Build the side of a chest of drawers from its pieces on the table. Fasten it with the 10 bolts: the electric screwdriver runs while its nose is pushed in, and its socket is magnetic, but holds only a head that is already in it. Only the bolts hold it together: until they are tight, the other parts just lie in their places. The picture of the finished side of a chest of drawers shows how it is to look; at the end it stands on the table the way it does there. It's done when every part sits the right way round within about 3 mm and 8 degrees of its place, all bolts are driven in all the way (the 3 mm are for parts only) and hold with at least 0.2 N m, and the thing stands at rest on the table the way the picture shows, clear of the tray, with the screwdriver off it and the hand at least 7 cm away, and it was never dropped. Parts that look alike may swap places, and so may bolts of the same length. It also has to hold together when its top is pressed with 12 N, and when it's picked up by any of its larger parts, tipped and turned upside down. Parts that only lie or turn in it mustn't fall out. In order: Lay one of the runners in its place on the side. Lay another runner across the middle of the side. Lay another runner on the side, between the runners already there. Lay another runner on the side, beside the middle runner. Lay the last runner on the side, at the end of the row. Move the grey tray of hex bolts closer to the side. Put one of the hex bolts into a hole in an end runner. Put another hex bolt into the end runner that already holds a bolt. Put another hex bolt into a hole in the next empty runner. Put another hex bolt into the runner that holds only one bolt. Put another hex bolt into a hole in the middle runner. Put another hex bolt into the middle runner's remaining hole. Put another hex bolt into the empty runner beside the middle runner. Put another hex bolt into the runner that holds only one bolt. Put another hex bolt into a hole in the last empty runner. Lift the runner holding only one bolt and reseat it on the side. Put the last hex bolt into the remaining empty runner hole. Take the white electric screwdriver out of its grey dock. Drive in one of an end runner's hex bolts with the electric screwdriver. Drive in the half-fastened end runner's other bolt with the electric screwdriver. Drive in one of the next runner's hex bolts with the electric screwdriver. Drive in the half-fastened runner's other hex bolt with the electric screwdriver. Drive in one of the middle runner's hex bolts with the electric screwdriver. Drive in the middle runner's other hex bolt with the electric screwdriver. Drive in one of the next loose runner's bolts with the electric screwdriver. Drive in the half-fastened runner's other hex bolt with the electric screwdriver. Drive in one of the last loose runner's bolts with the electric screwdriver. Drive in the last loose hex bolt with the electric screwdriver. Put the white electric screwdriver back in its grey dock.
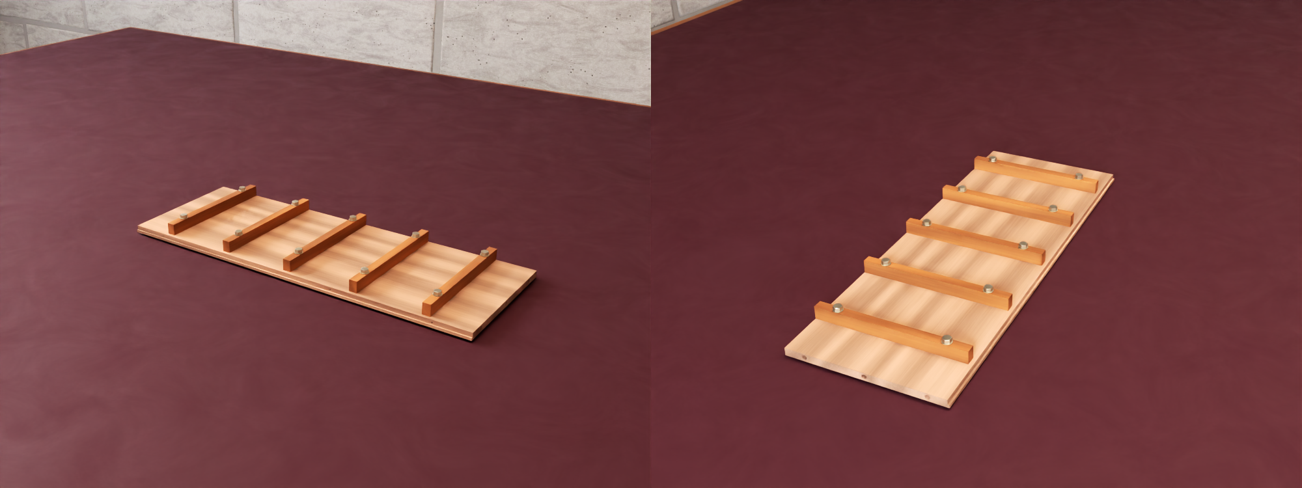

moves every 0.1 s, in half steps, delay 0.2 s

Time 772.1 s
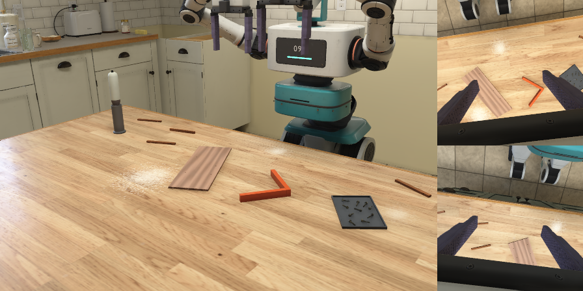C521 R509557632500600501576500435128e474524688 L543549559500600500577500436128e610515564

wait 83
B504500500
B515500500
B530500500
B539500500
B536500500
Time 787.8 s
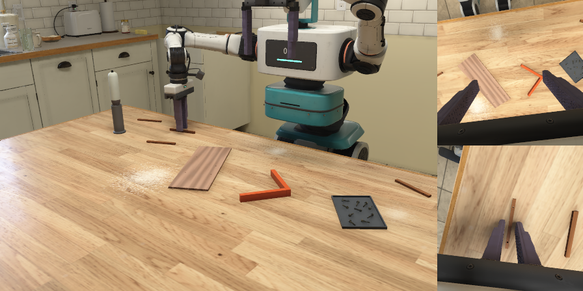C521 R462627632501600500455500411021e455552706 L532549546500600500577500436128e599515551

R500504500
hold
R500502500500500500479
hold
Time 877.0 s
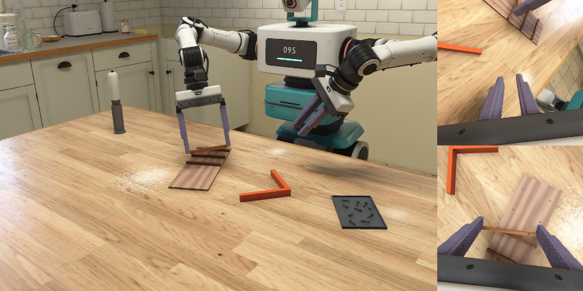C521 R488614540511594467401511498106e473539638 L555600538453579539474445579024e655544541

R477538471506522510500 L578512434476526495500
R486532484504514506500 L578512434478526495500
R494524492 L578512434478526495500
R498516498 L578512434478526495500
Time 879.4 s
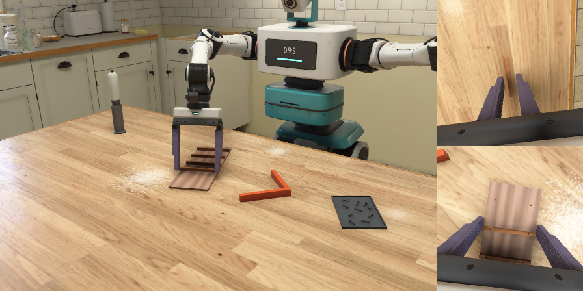C521 R481625531495596473403501523106e489548622 L646615462500600500565500576024e648549537

hold
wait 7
R500504500
R500508500
R500508500
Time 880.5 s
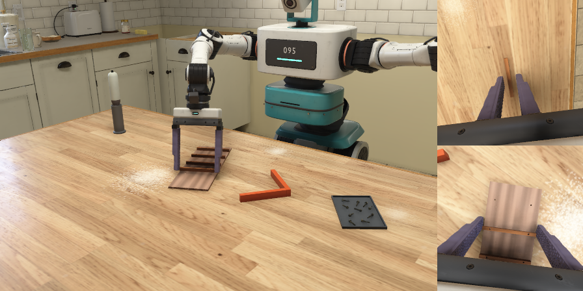C521 R481625531495596473403501523106e489548622 L646615462500600500565500576024e649549537

R500506500
R500504500
hold
R500502500
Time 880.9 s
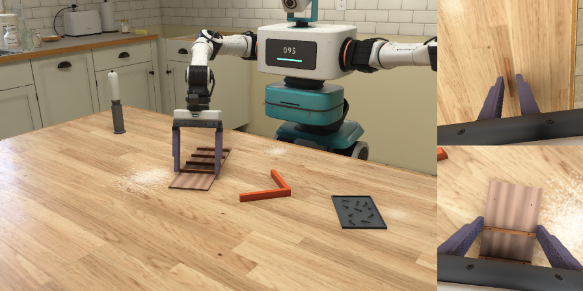C521 R481626531495596473403501523106e489549622 L646615462500600500565500576024e649549537

hold
hold
R500502500500500500500
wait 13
R500502500500500500514 L498502500
R500502500500500500510 L498508498
R500500500 L498518498
R500494500 L496526498
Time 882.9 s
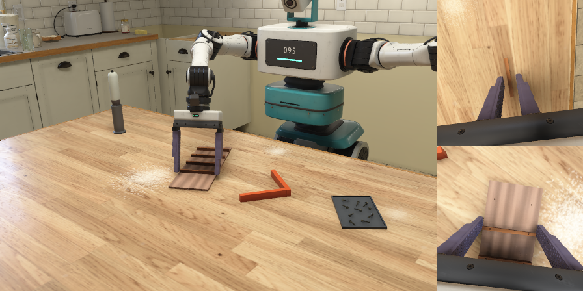C521 R481626531494596473403500523106e489549622 L646615462500600500565500576024e649549537

R502484500 L496530498
R502478502498498498500 L496534498
R504472510498494496500 L496532498
R505462522496488494500 L498528498
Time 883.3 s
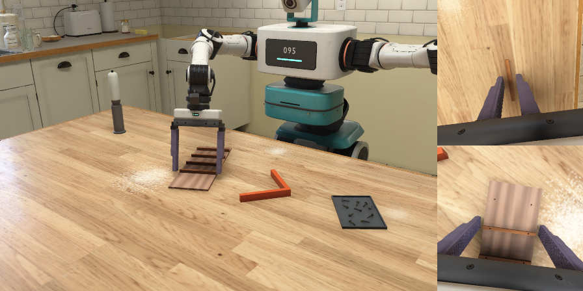C521 R481625531494596473403500523116e489548622 L645620462500600500565500576024e648551537

R511456536492478492509 L500520498
R515452550488468488500 L500512500
R520452565484460484500e423470592 L500506500
R526452577479454481500 L500504500
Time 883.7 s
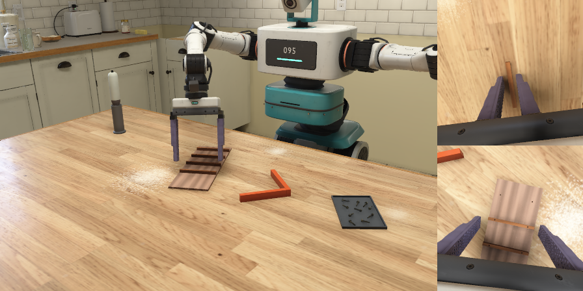C521 R482617535501595469401505513116e481542630 L645626461500600500565500576024e648554536

R528452583475452481500
R528452585471452481500
R530452585468454483500
R530452585464456485500
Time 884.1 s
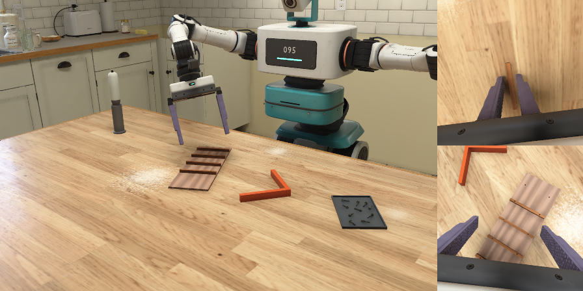C521 R487606552524588459404516478125e463538653 L645627461500600500565500576024e648554536

R528454585462458487500
R526458583462460487500
R524462573464466489500
R518468561468474491500
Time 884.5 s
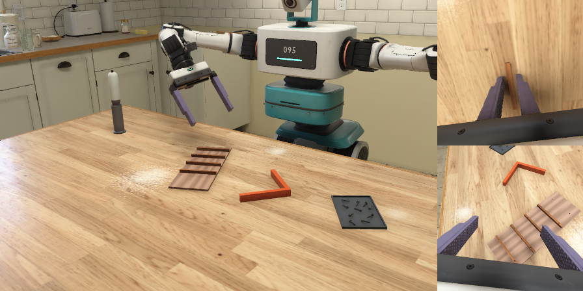C521 R493595570548571449419514444125e453548679 L645627461500600500565500576024e648554536

R513474546474480493500
R509484530482486496500
R508492516492492496500
R504496506498498498500e502496506
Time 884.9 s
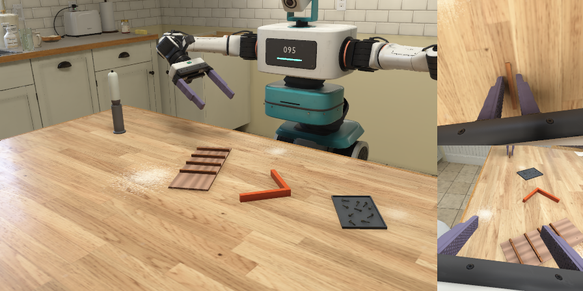C521 R498588584563555444433502426125e453556696 L645627461500600500565500576024e648554536

hold
hold
R500500500 L500498500
hold
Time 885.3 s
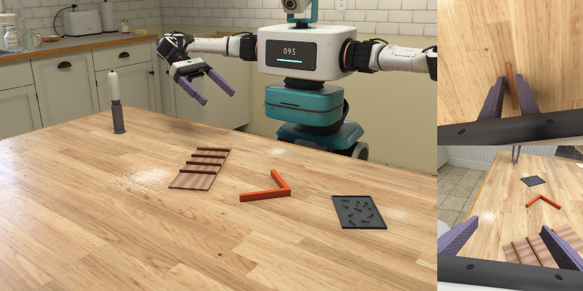C521 R498587586565552444435500424125e453557699 L645627461500600500565500576024e648555536

hold
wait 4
L500506500
L500510500
L500508500
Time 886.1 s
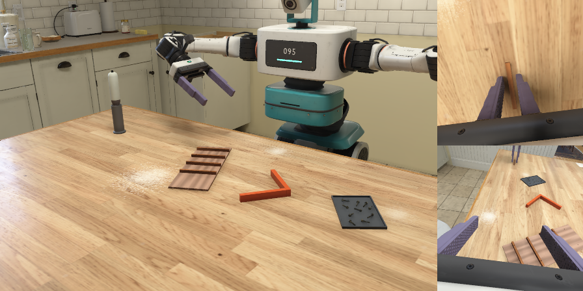C521 R498587586565552444435500424125e453557699 L645627461500600500565500576024e648555536

L500506500
L500506500
L500504500
L500502500
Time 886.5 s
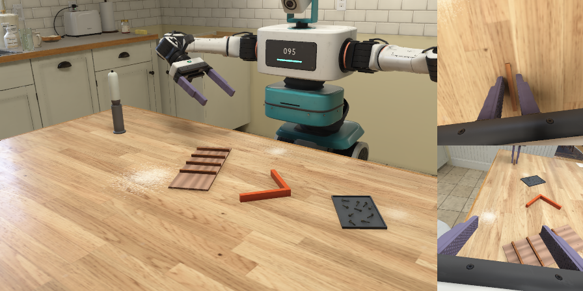C521 R498587586565552444435500424125e453557699 L645629461500600500565500576024e648555536

L500502500500500500483
hold
L500500500
hold
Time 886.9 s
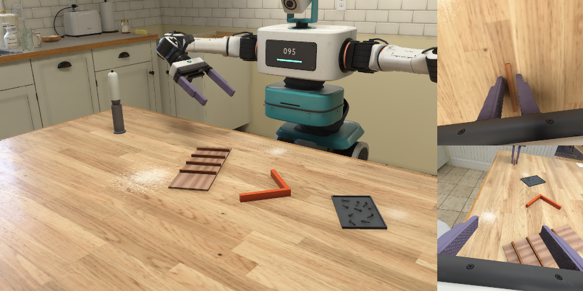C521 R498587586565552444435500424125e453557699 L645630461500600500565500576024e648556536

hold
hold
L500500500500500500497
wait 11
L500498500
L500494500
L500488500
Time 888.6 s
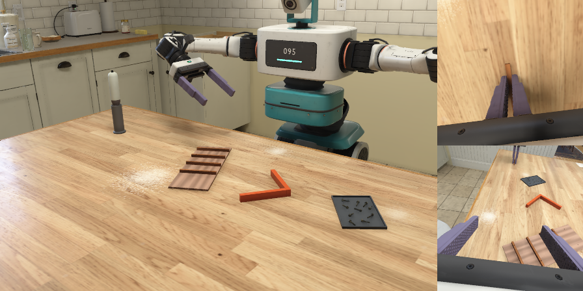C521 R498587586565552444435500424125e453557699 L645630461500600500565500576009e648556536

L498480502
L492472506502502502500
L482468515504506504500
L467470529504512506500
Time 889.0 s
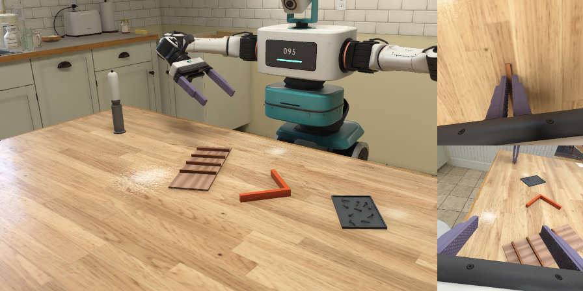C521 R498587586565552444435500424125e453557699 L645627461500600500565500576009e648555537

L455474543506516508500
L442480554508520510500
L430486564510524512500
L426488570510526516500
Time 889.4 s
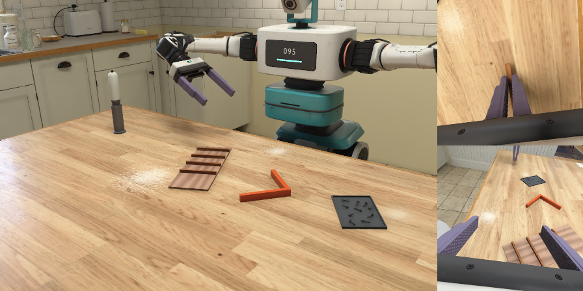C521 R499587586565551444435500424125e453557699 L638621467496600503571501571009e654552539

L424488570510526516500
L424488570510526516500
L422488572510528518500e516500510
L424488574509526520500
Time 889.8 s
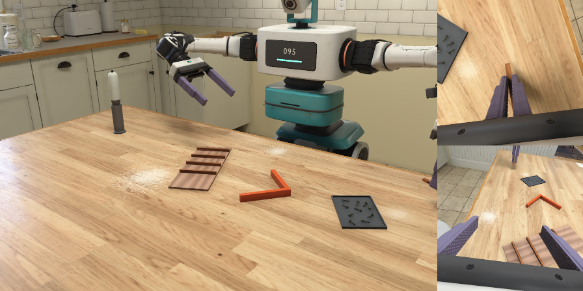C521 R499587586565552444435500424125e453557699 L622618482487599510583505556009e662552543

L422488572507526520500
L420490572505526520500
L420490572505526520500
L422490572505526520500
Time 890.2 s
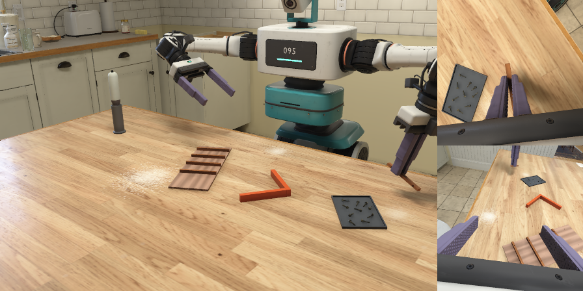C521 R499587586565552444435500424125e453557699 L604615498477595519591514538009e665553545

L420488570505524522500
L420488570505524522500e492494496
L420488570503524522500
L420486570501524524500
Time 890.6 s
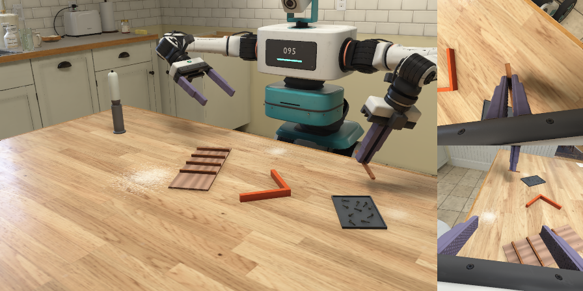C521 R498587586565552444435500424125e453557699 L587612513468591527594527521009e665554545

L424490570501524524500
L424490570501522524500
L422490570501522524500e480492489
L420488570499522526500
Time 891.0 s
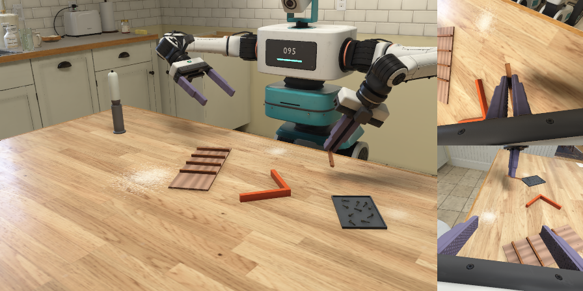C521 R498587586565552444435500424125e453557699 L569610529459584535590543503009e662553543

L420486570499520526500
L420486570499520526500
L420486570497518526500e462496483
L420488570497518528500
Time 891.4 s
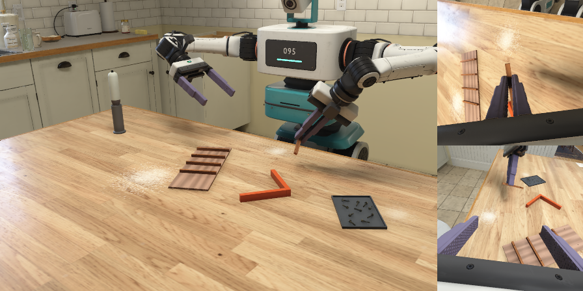C521 R498587586565552444435500424125e453557699 L551607545451576542580558489009e656552540

L422488570497518528500
L422490568497518528500e450502483
L424488566497516528500
L430490560495514526500
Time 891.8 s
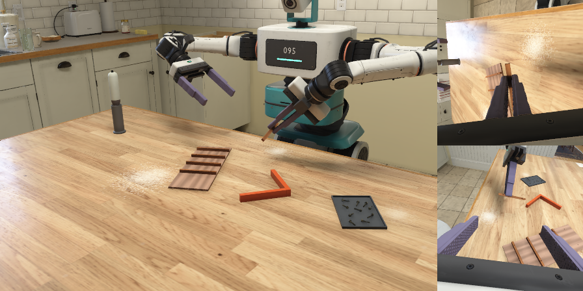C521 R499587586565552444435500424125e453556699 L534604561443567548565572476009e647552536

L441492552495510522500
L453494541498508518500
L469496525500506512500
L482496513500502508500
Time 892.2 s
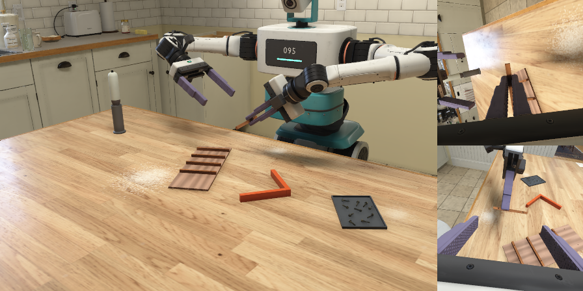C521 R498587586565552444435500424125e453556699 L518602574438558553547582467009e636553533

L492498506
L498500502
hold
hold
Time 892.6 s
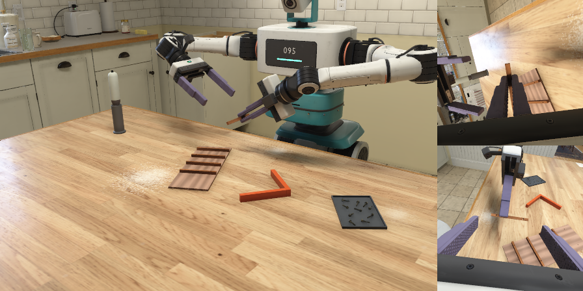C521 R498587586565552444435500424125e453556699 L514601578436554554541584465009e632555532

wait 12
L500500500500500498500
L500500500506496494500e496488502
L498500500512490490500
L496498496523480481500
L498498496533472471500
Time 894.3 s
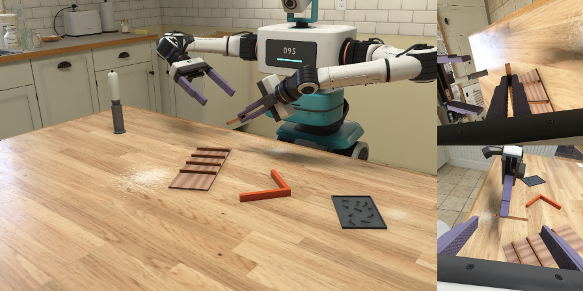C521 R498587586565552444435500424125e453557699 L514601578436554554543584467009e632554532

L496500496545462461500
L494500494555456456500
L494500492559452452500e490474502
L494500492559450448500
